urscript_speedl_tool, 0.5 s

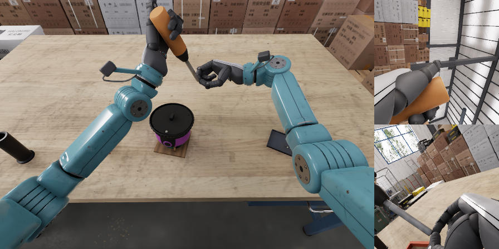R 30 336 445, -85 27 -45, -47 0 88, 0, tips 17 39 106, 19 51 108, 7 45 63. L -3 130 405, 71 -71 0, 7 7 -99, 0, tips 65 -96 78, 20 -28 80, 5 -27 68. Base. Head 0 50. Camera 502, 0 77 64, 100 0 0

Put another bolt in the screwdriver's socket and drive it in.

speedl(in_tool([-0.001, -0.001, 0.000, 0.01, -0.06, 0.00]), a=5) # right
rq_move(255) # right
set_thumb([0.000, 0.000, 0.000]) # right
set_index([0.000, 0.000, 0.000]) # right
set_middle([0.000, 0.000, 0.000]) # right
speedl(in_tool([0.000, 0.000, 0.000, 0.00, 0.00, 0.00]), a=5) # left
rq_move(255) # left
set_thumb([0.000, 0.000, 0.000]) # left
set_index([0.000, 0.000, 0.000]) # left
set_middle([0.000, 0.000, 0.000]) # left
set_base([0.000, 0.000, 0.000])
set_head([0.00, 0.00])
